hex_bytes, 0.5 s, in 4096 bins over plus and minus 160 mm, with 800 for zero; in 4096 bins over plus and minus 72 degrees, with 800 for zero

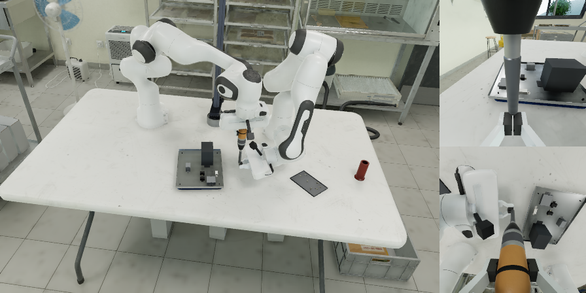R 123 809 1181, -4 99 16, -98 -1 -21, 35. L 133 986 1182, -96 22 -14, -14 0 99, 2. Camera 1075, 2 60 80, 100 -4 0

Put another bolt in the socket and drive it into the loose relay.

8058038258337FD935FFA800800800800800800FFF
